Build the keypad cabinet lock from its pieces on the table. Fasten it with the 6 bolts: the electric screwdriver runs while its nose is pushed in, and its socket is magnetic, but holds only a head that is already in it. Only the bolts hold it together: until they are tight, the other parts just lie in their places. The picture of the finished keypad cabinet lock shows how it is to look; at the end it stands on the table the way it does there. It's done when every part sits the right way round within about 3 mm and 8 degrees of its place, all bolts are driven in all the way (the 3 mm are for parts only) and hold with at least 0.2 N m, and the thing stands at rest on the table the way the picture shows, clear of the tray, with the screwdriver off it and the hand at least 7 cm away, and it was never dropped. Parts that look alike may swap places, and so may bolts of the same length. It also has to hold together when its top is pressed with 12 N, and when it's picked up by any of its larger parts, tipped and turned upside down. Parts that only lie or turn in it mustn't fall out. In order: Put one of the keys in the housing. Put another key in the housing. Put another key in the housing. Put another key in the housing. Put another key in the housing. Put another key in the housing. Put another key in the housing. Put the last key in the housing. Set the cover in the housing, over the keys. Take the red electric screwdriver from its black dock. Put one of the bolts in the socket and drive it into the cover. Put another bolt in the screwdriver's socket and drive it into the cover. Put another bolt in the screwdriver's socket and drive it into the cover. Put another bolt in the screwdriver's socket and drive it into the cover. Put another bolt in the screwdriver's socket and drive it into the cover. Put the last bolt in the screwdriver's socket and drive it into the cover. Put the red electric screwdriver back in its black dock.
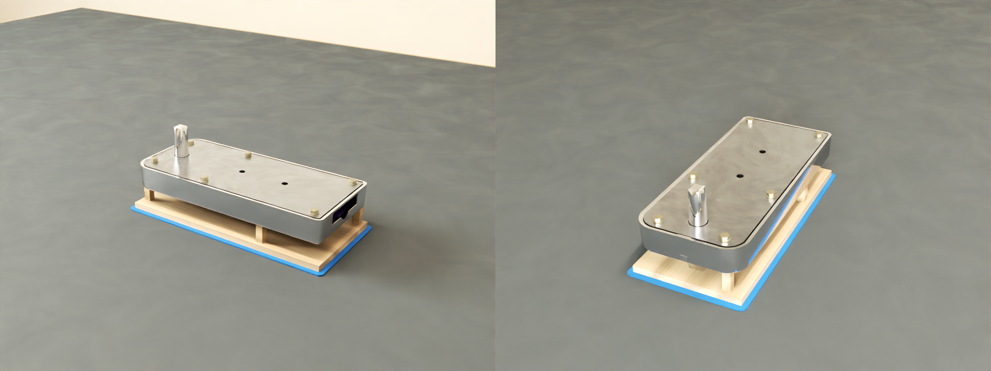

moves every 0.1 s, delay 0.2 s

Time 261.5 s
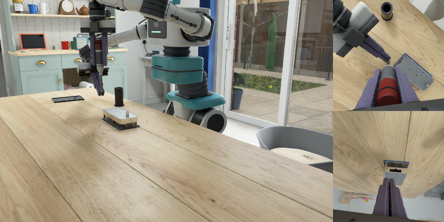C515 R432567564536558427590499544002e408520688 L433538563500600500599500486032e490483517

Le501498499
L500500500
hold
hold
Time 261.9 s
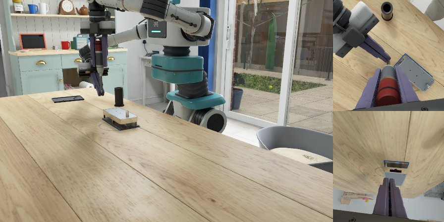C515 R432567564536558427590499544002e408520688 L433538563500600500599500486032e490483516

hold
hold
hold
R500499500499500500500
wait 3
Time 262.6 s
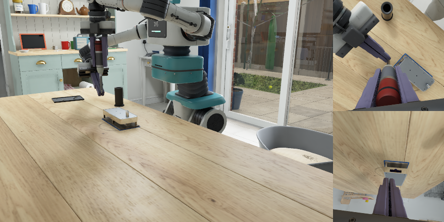C515 R432567564536558427590500544002e408520688 L433539563500600500599500486032e490483517

L500500500500487500500
L500501500500466500500
L501501500500454500500
L501500500500451501500e504492500
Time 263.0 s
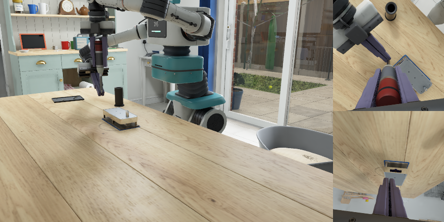C515 R432568564536558427590499544002e408520688 L433539563500600500599500510032e490483517

L501500500500450501500
L500500501500450500500
L499500501500450500500
L499499501500451500500
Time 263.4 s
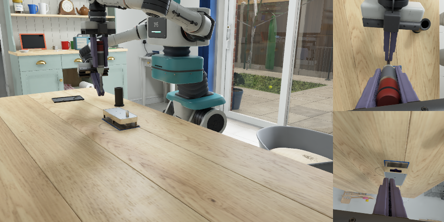C515 R432567564536558427590500544001e408521688 L433539563500600500565500576032e492480517

L499499500500477500500
L499499499500518500500
L500499499500542501500e501503498
L501499499500549501500
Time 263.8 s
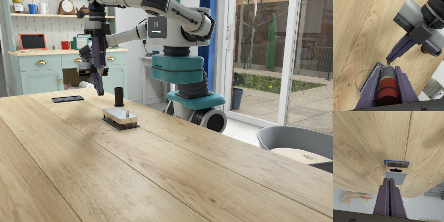C515 R432567564536558427590500544001e408521688 L432539563501600500542500591032e491479517

L501499500500550500500
L500499500500550499500
L499500501500550500500
L500499501500549500500
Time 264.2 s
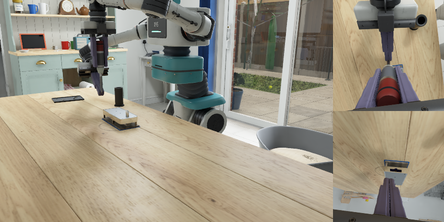C515 R432567564537558427590499544000e408521688 L433539563500600500593500537032e491482517

L500499500500530500500
L500500500500501500500e501497500
hold
L500500500500502500500
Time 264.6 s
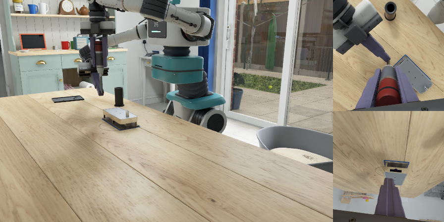C515 R432567564536558427590499544000e408521688 L433539563500600500600500497032e491483517

L500500500500507500500
hold
hold
hold
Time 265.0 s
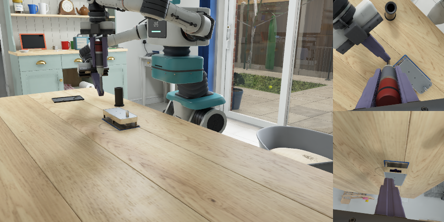C515 R432568564536558427590499544000e408521688 L433539563500600500600500493032e491483517

hold
hold
hold
hold
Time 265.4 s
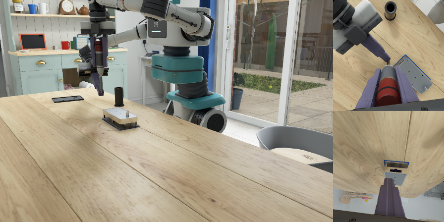C515 R432567564537558427590499544000e408521688 L433539563500600500600500493032e491483517

hold
hold
hold
hold
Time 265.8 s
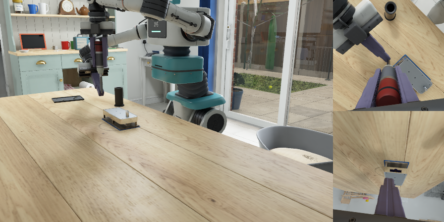C515 R432567564536558427590500544000e408521688 L433539563500600500600500493032e491483517

hold
hold
hold
hold
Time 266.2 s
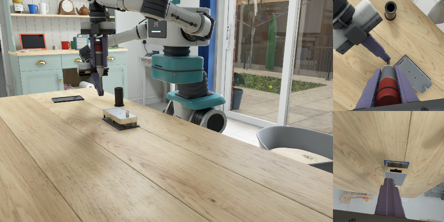C515 R432567564536558427590500544000e408521688 L433539563500600500600500493032e491483516

hold
hold
hold
hold
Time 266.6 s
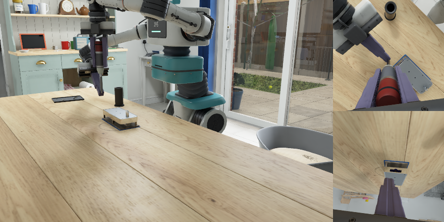C515 R432567564536558427590500544000e408521688 L433539563500600500600500493032e491483517

hold
hold
hold
hold
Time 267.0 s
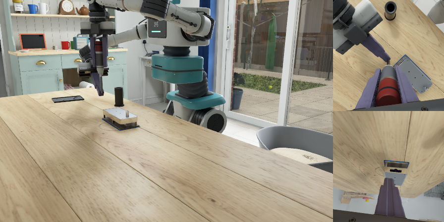C515 R432567564536558427590500544000e408521688 L433539563500600500600500493032e491483517

hold
hold
R500499500
hold
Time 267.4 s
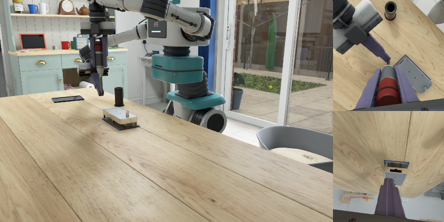C515 R432567564536558427590500544000e408521688 L433539563500600500600500493032e491483517

hold
hold
hold
hold
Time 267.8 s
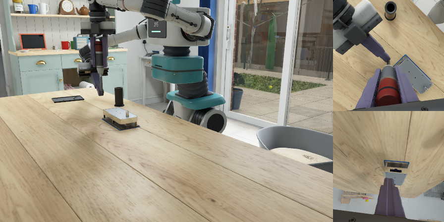C515 R432567564537558427590499545000e408520688 L433539563500600500600500493032e491483517

hold
hold
hold
hold
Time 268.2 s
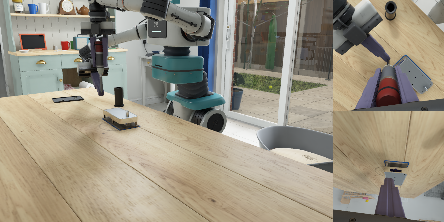C515 R432567564536558427590500544000e408521688 L433539563500600500600500493032e491483517

hold
hold
hold
hold
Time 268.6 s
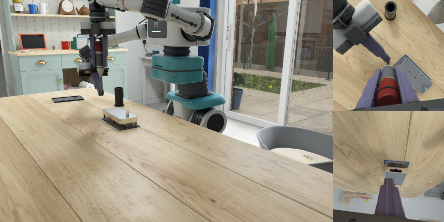C515 R432567564536558427590500544000e408521688 L433539563500600500600500493032e491483517

hold
L500499500
hold
hold
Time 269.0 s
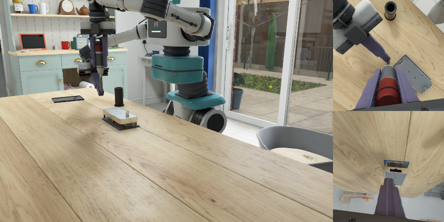C515 R432567564536558427590500544000e408520688 L433539563500600500600500493032e491483517

hold
hold
hold
hold
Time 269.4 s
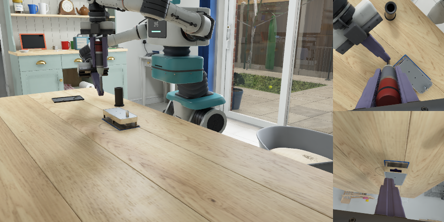C515 R432567564536558427590500544000e408521688 L433539563500600500600500493032e491483517

hold
hold
hold
hold
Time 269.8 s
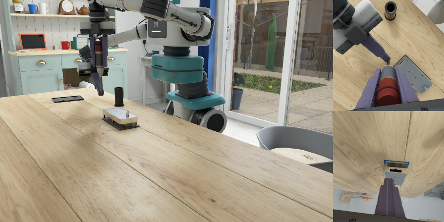C515 R432567564536558427590500544000e408521688 L433539563500600500600500493032e491483517

hold
hold
hold
hold
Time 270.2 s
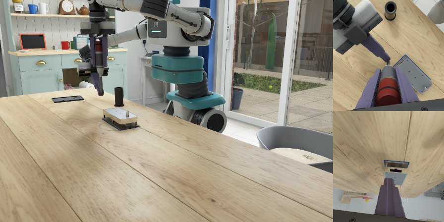C515 R432567564536558427590500544000e408520688 L433539563500600500600500493032e491483517

hold
hold
hold
hold
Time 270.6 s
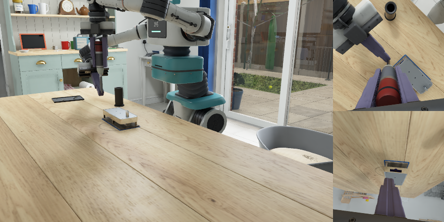C515 R432567564536558427590500544000e408521688 L433539563500600500600500493032e491483517

hold
hold
hold
hold
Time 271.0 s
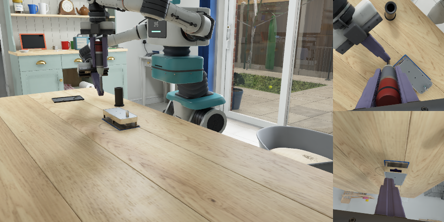C515 R432567564537558427590499544000e408521688 L433539563500600500600500493032e491483517

hold
hold
hold
hold
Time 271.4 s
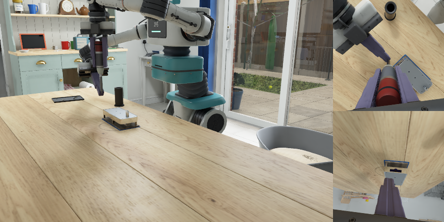C515 R432567564536558427590500544000e408521688 L433539563500600500600500493032e491483517

hold
hold
hold
hold
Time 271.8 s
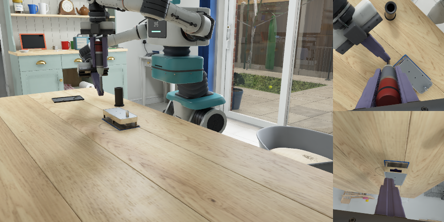C515 R432567564536558427590500544000e408520688 L433539563500600500600500493032e491483517

hold
hold
hold
hold
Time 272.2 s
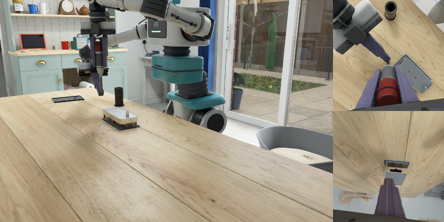C515 R432567564536558427590500544000e408521688 L433539563500600500600500493032e491483517

hold
hold
hold
hold
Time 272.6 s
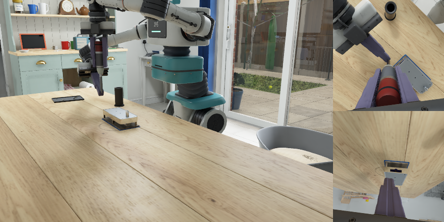C515 R432567564536558427590500544000e408521688 L433539563500600500600500493032e491483517

hold
L500500500501501500500
hold
hold
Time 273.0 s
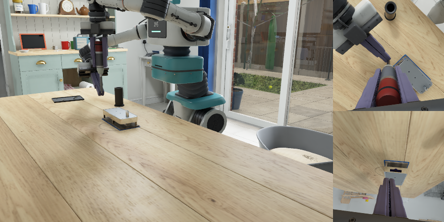C515 R432567564537558427590499544001e408521688 L433539563500600500600500492032e491483516

L500499501
hold
hold
hold
hold
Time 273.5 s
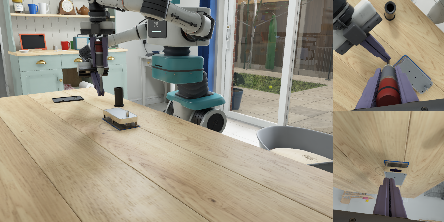C515 R432567564536558427590500544002e408521688 L433539563500600500600500492032e491483517

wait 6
R500500500500500500515
R500500500500500500508
hold
hold
R500500501 L500499499
R498495509501497502500 L502498496
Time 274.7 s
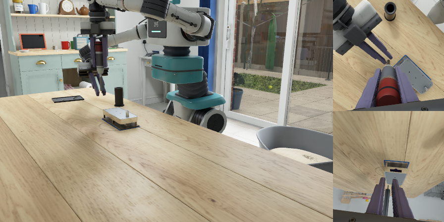C515 R432567564536558427590500544009e408520688 L433539563500600501600500492032e491483516

R495490520503494504500 L504497492
R493490529505491506500 L506496487
R493493535506488508500 L508496483
R492495538506487509500e499483515 L509499480
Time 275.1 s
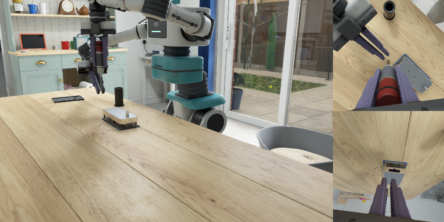C515 R431564570538562431587502550009e407517692 L434539561500600501600500492032e493483514

R490497538506486509500 L509504478
R488500537507486510500 L508511480
R485501536507487510500 L506516485
R482502535507487510500 L503518490
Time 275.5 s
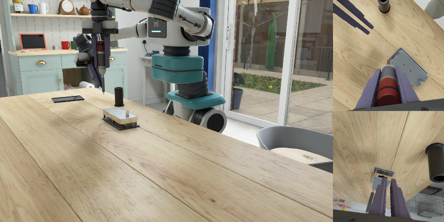C515 R426563587541573445574508566009e407511699 L438540552499600501600501492032e500486510

R479503534507487510500 L501517495
R475505532507487511500 L501515497
R473506530507487511500 L501513499
R472506527507488511500 L500510500
